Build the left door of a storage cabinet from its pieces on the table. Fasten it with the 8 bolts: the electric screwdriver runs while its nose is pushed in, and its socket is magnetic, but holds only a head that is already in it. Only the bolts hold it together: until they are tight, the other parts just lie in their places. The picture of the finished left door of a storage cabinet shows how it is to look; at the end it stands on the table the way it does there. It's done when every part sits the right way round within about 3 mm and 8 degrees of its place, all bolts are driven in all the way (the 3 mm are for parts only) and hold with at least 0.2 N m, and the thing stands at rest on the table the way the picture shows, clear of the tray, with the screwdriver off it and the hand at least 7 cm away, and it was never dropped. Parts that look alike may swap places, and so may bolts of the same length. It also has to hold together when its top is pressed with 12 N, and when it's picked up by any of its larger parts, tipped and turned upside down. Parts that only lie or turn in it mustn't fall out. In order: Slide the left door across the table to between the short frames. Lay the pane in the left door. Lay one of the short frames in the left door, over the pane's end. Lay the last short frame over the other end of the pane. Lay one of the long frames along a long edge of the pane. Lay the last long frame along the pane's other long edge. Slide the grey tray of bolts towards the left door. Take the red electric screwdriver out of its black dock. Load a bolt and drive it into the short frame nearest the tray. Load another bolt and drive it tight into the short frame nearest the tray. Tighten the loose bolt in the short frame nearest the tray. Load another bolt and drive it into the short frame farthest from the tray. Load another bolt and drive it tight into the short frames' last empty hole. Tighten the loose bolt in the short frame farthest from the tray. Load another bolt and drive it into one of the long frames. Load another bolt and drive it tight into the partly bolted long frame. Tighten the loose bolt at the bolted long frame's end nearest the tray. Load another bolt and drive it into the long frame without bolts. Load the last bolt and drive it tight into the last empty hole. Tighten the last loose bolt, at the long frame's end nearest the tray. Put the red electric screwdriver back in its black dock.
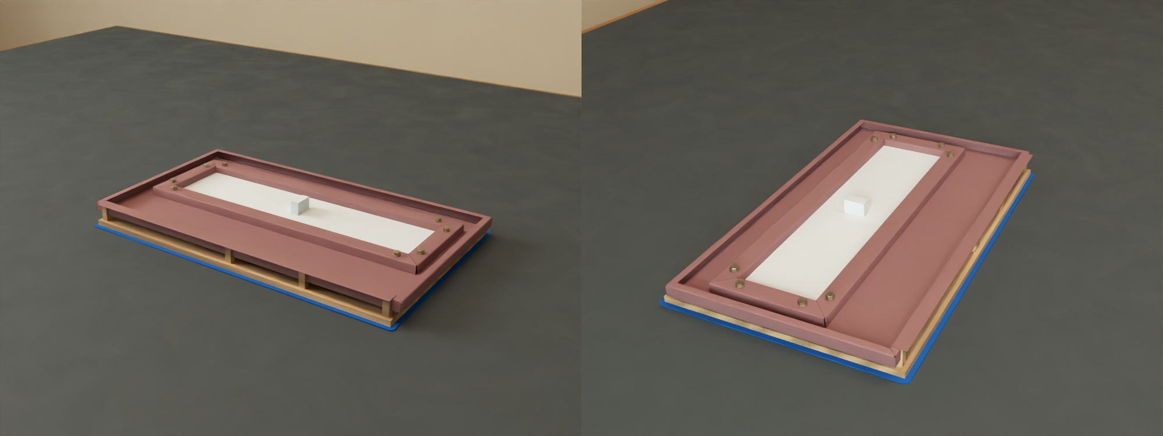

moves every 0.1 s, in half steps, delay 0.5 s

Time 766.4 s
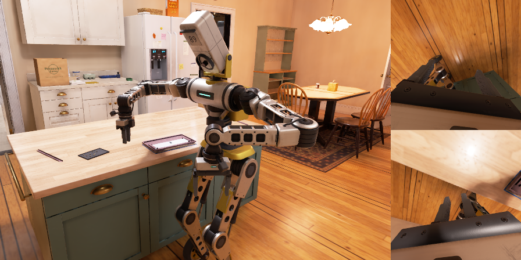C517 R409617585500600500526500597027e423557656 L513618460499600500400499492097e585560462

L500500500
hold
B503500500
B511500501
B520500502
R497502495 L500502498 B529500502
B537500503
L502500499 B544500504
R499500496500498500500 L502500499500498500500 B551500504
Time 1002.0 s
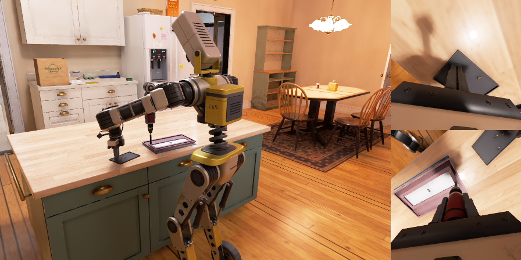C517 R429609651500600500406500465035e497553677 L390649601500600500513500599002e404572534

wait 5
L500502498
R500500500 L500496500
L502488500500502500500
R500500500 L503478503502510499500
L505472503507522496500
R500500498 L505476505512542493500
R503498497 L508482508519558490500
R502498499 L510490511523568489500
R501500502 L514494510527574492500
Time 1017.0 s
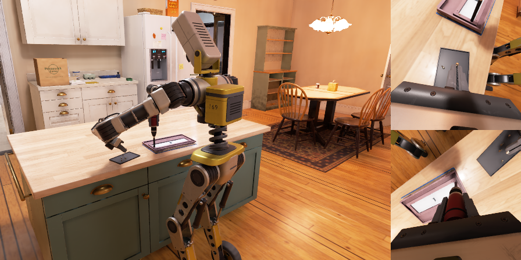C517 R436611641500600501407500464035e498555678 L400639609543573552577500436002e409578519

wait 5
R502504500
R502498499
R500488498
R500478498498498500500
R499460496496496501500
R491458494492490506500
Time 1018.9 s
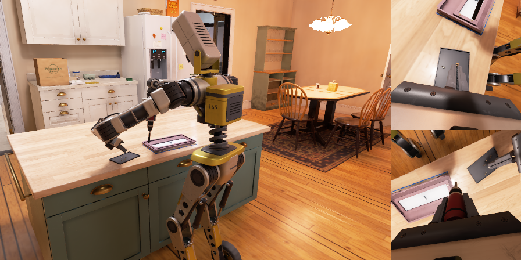C517 R431602638489599487417484447035e499553680 L400639609543573552577500436002e409578519

R478496488492478523500
R487496493497488514500
R495498497
hold
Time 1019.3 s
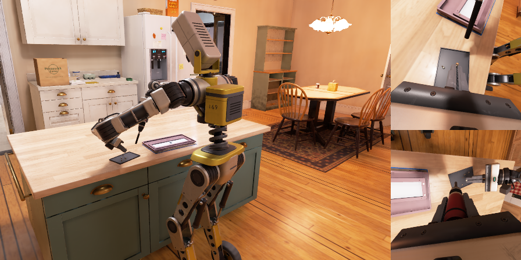C517 R421601632470589465451454426035e502560680 L400639609543573552577500436002e409578519

hold
hold
hold
hold
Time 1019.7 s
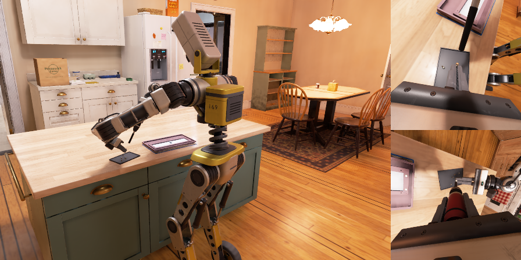C517 R416601630463582456470445422035e503564680 L400639609543573552577500436002e409578519

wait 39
L501496502
L503492505
L506484510
L511476513
L511476513
L508484510
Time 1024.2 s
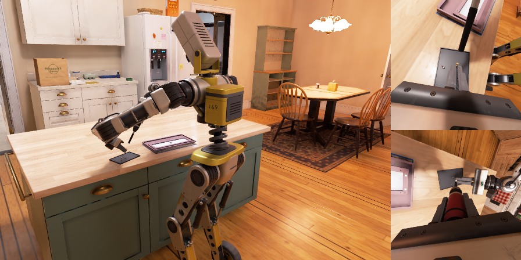C517 R416601630463582456470445422035e503564680 L400639609543573552577500436002e409578519

L505488505
L503492503
R500498500497504497500
R500498500492514492500 L501500502
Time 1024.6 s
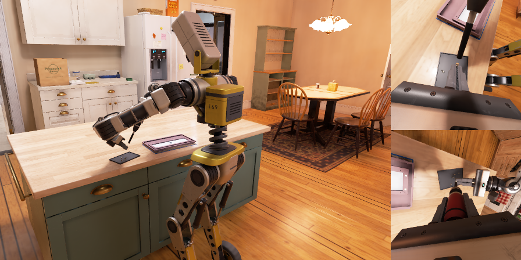C517 R416601630463582456470445422035e503564680 L401634612543573552577500436002e408577520

R502498500486530484500
R502496500479544478500 L498498501
R500496500476552473500 L498496500
R500498500474556471500 L500496498
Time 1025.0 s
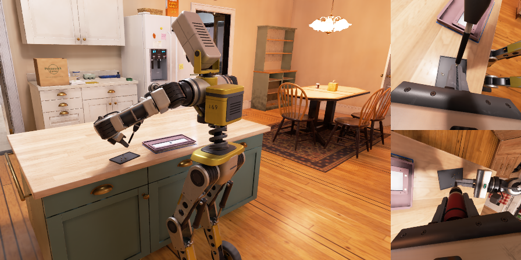C517 R416601630463582456469445422035e503564680 L402633613543573552577500436002e408577520

R500498500475558469500 L503498497
R502498500475558469500 L504498499
R500498498475558469500
R500498500473558468500 L501498502
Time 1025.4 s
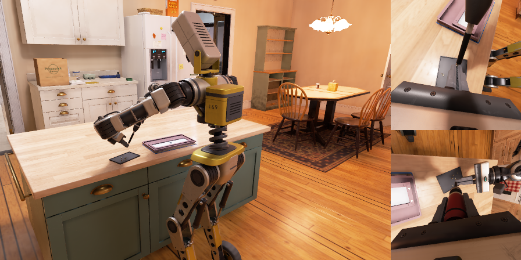C517 R416601630463582455443442441035e504565680 L402632613543573552577500436002e408577520

R500498500473558470500
R500500500473558470500 L500498502
R500500498473558468500
R500498498473558468500
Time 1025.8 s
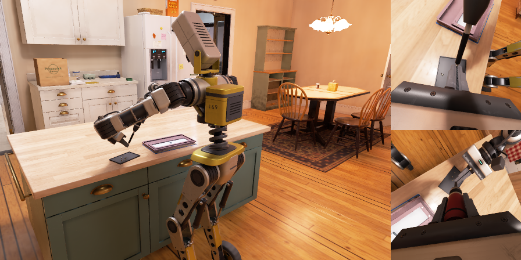C517 R416601630464582456413453484035e503564680 L402632613543573552577500436002e408576520

R500498498475556469500
R500498498475554469500 L500500500
R500498498478546474500
R502498499482534481500
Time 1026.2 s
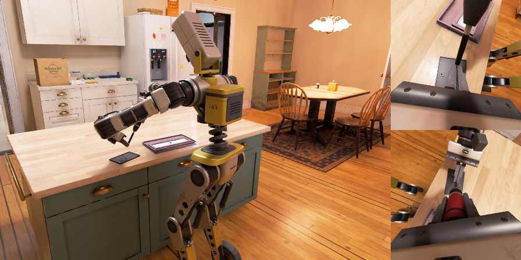C517 R416601630463582456408476532035e504565680 L402632613543573552577500436002e408576520

R502498499488520489500
hold
hold
hold
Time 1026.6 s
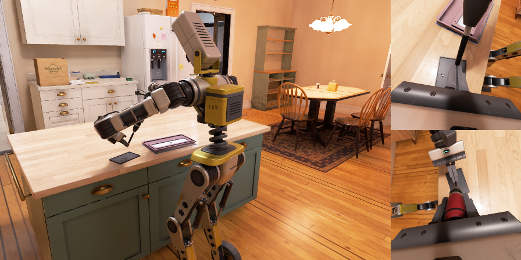C517 R416601630463582456428505569035e503565679 L402632613543573552577500436001e408576520

hold
hold
hold
R502498500498500500500
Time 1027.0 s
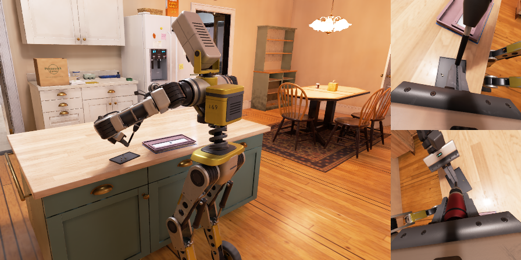C517 R416601630463582456439514578035e503565679 L402632613543573552577500436002e408576520

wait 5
L500502498
R500496498502494500500
R500496500505486505500 L500502502
R500496500511474515500
R502496500517458523500 L498500501
R502496500520448528500 L498498500
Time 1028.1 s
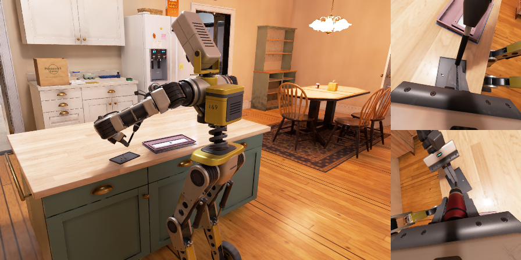C517 R416601630463582456439514578035e504565679 L402632613543573552577500436002e408576520

R502496500524442529500 L499498498
R502498499526442529500 L501500496
R502498499525442531500 L503502497
R502498500525440531500 L502502500
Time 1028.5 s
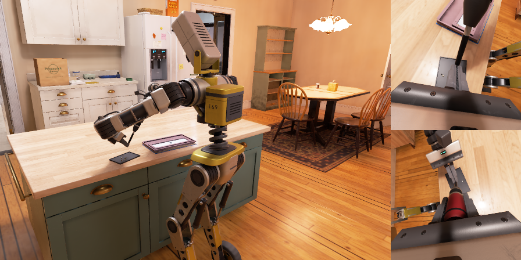C517 R416601630463582457427504569035e503565679 L402632613543573553577500436002e408577520

R501498502525442531500 L501500504
R501498502525442531500
R502498500525440531500 L500498502
R500498500525442531500 L498498500
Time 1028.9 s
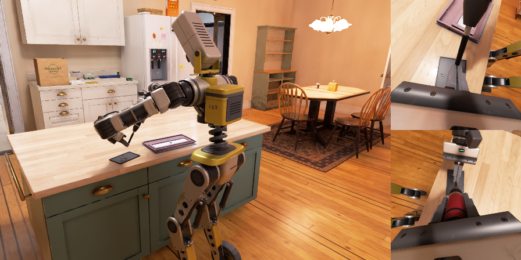C517 R416601629463582456408475530035e503565679 L402632613543573553577500436001e408576520

R500498498525442531500
R502498499526442529500 L500498500
R502498500524444529500
R502498500520450526500
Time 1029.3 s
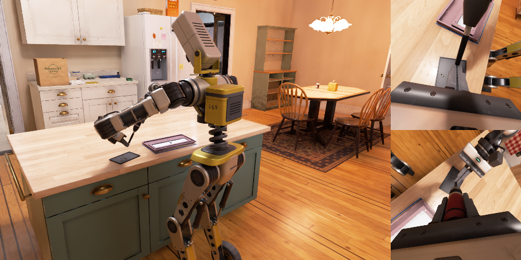C517 R416601630463582456414452482035e504565680 L403632613543573552577500436001e408576520

R500498500516462519500
R500498498512474511500
R502498499505488505500
hold
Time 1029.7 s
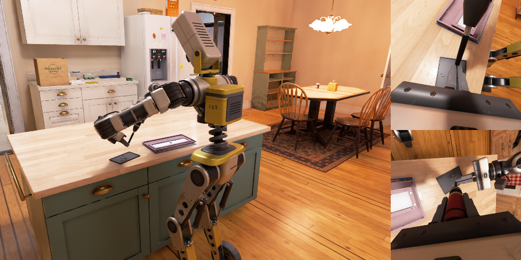C517 R416601630463582456445442440035e504565680 L403632613543573552577500436002e408576520

hold
hold
hold
hold
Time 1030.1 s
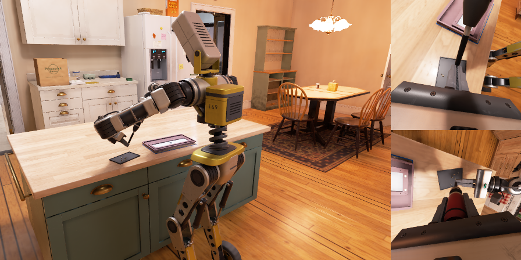C517 R416601630463582456470445422035e503565680 L402632613543573552577500436002e408576520

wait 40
L500502500500500500515
L500502500500500500507
R500498500
hold
hold
hold
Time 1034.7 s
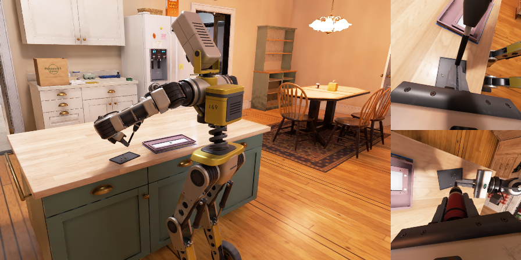C517 R416601630463582456470444423035e504565680 L403632613543573552577500436002e408576520

hold
R501494502
R505490505 L500500500500500502500
R519486515500504498500 L500500498500504506500
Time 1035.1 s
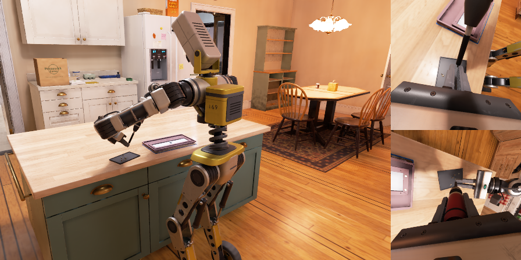C517 R416601630464582455470444423035e503565680 L402632613543573552577500436007e408576520

R535486525502508492500 L499502496499510510500
R554490541503512486500 L496504491499520520500
R570494551505518481500 L493508486500530531500
R583500556508522477500 L492510482498540539500
R588504558508524477500 L491510479497548545500
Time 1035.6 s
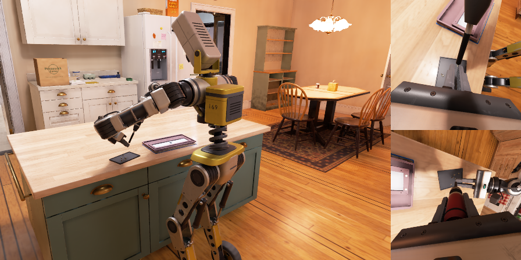C517 R417600630464582455470444423035e504564680 L403632613543574552577500436007e408576520

R588504558508524477500 L491512479495552544500
R588500558510526478500 L489512479491554541500
R588500560510526478500 L489512479488556538500
R589502562510526478500 L489510479487558536500e489482518
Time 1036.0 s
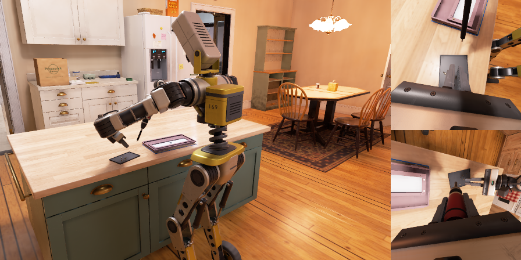C517 R428598639468586461457450425035e512561686 L402633612538580546566511426007e407575520

R591502563512526478500 L489508479486558531500
R591500563513528481500 L489508479484558529500
R589500562515528483500e571476504 L491506479483554525500
R589502564515528483500 L492506482482548520500
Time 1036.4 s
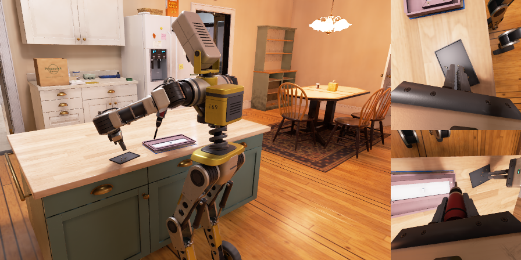C517 R447599651477593473436464432035e527557692 L399636607525592531526524407007e405572522

R580500560512526485500 L495504486486536515500
R570498551512522486500 L498500493492522508500
R553500536509516490500 L499502496495510503500
R531498523506510493500
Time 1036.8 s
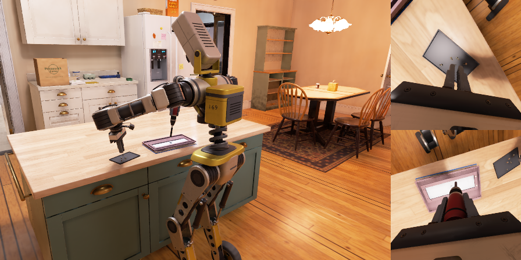C517 R469600667488598487417483446035e547552694 L397638602508599510472512405007e403569527

R515498512 L500500500500500500500
hold
hold
hold
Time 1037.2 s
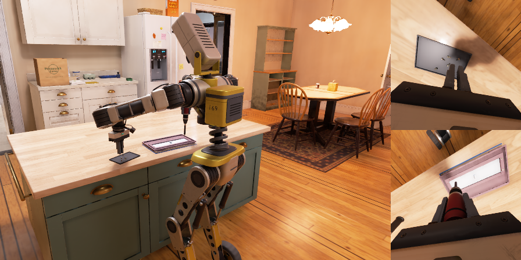C517 R485600678497600497408496460035e557551694 L396638599500600501450501413007e403568528

hold
hold
R500498500502502500500
hold
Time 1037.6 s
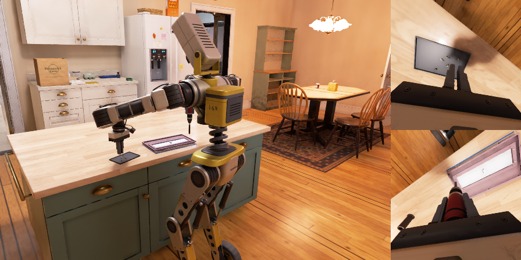C517 R489600681500600499407500464035e560550693 L396639599500600500449500414007e403568529

R500498498500500500500
hold
R500498500
hold
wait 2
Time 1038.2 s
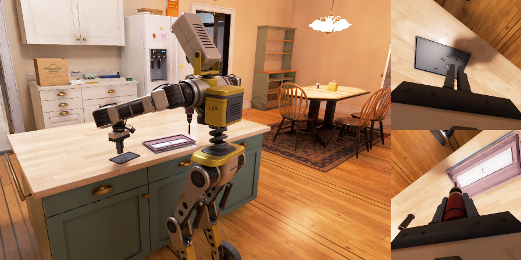C517 R489600681500600500406500465035e560550693 L396639599500600500449500414007e402568529

hold
hold
hold
hold
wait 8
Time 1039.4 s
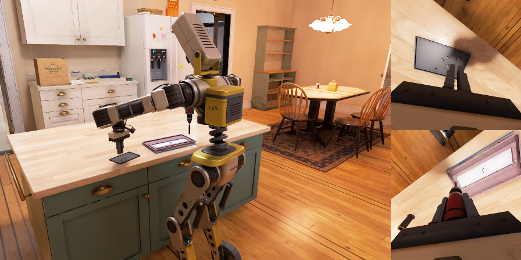C517 R489600681500600500406500465035e560550693 L396639599500600500449500414007e402568529

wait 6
R500502500 L500502500500506500500
R500514498 L500506500502516500500
R502526499 L502514500505532503500
R502532499 L502524500507556504500
R502528499 L502528500507568506500
R500516500 L500530502507566506500
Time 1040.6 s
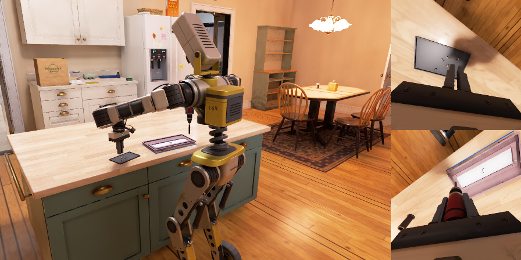C517 R489600681500600500406500465035e560550693 L396639599500600500449500414007e402568529

R500506500 L500528502505554505500
R500502500 L500522500503532505500
R500502498 L502516500501514502500
L502510500502506500500
